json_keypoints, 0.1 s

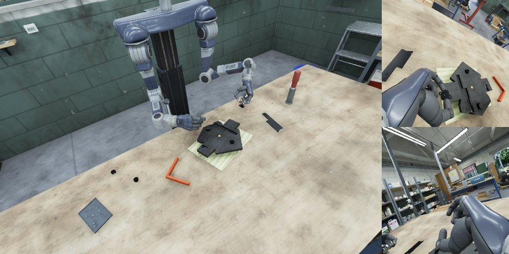R 454 -81 218, 18 94 -28, 89 -4 45, 19, tips 17 23 106, 17 71 108, 6 44 74, -10 40 66, -22 39 60. L 400 192 161, -4 -87 -50, -90 -19 40, 10, tips 18 -29 107, 18 -63 108, 6 -44 65, -10 -42 57, -22 -41 52. Base. Camera 1070 -433 829, -67 30 -68, 50 86 -12
{"right": {"points": [431.4, -193.8, 251.6, 436.0, -79.8, 209.7, 471.1, -81.5, 227.2], "thumb": [16.9, 23.0, 106.1], "index": [16.7, 71.0, 107.7], "middle": [6.0, 43.5, 73.9], "ring": [-9.6, 40.0, 65.6], "little": [-21.6, 38.8, 59.7]}, "left": {"points": [405.0, 295.7, 221.0, 387.2, 188.9, 167.2, 413.7, 194.6, 155.3], "thumb": [17.6, -29.2, 106.6], "index": [17.7, -63.3, 107.9], "middle": [6.3, -44.4, 64.8], "ring": [-10.4, -42.0, 57.3], "little": [-21.5, -41.1, 52.3]}, "base": [0.0, 0.0, 0.000]}

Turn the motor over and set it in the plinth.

{"right": {"points": [439.8, -184.7, 233.4, 437.0, -67.1, 202.9, 471.2, -67.8, 221.8], "thumb": [16.7, 23.3, 105.9], "index": [16.7, 71.4, 107.5], "middle": [6.0, 43.5, 74.0], "ring": [-9.6, 40.4, 65.8], "little": [-21.5, 38.8, 59.7]}, "left": {"points": [415.6, 256.1, 218.5, 403.4, 143.8, 176.9, 421.2, 146.8, 168.2], "thumb": [17.3, -30.9, 105.2], "index": [18.8, -58.9, 105.9], "middle": [6.3, -44.5, 64.8], "ring": [-10.6, -42.2, 57.0], "little": [-20.8, -40.2, 52.9]}}
